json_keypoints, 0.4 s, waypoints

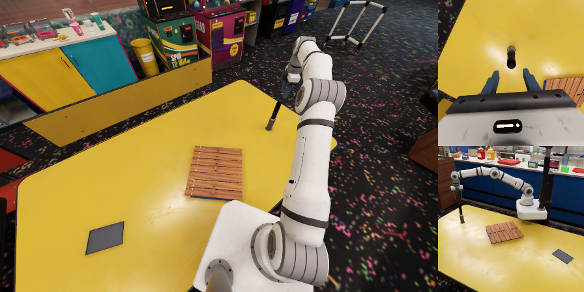R 775 113 297, 1 0 -100, -95 -30 -1, 52. Base. Head 22 55. Camera -10 177 785, 53 22 -82, 38 -92 0
{"arm": {"points": [774.0, 112.2, 417.4, 809.7, 123.7, 297.9, 740.8, 101.7, 297.0]}, "base": [0.0, 0.0, 0.000], "head": [0.391, 0.959]}

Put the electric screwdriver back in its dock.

{"arm": {"points": [775.2, 112.4, 419.4, 809.8, 124.2, 299.5, 741.0, 102.0, 299.2]}, "base": [-0.4, 0.0, -0.001], "head": [0.390, 0.958]}
